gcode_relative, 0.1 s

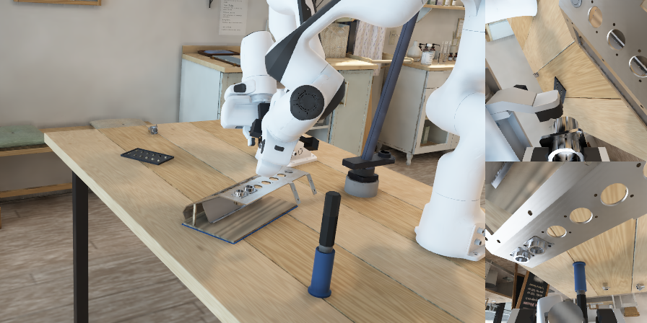R 427 47 215, 18 49 -85, -94 35 1, 42. L 439 77 226, -28 -80 -53, 43 39 -82, 24. Camera 1229 1119 595, -54 -78 -31, -83 55 8

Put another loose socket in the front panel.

T1 G91 G1 X-1.0 Y-6.9 Z7.8 A0.0 B0.0 C0.0 S46.3
T2 G91 G1 X0.3 Y1.4 Z0.7 A0.1 B-0.2 C0.0 S0.0
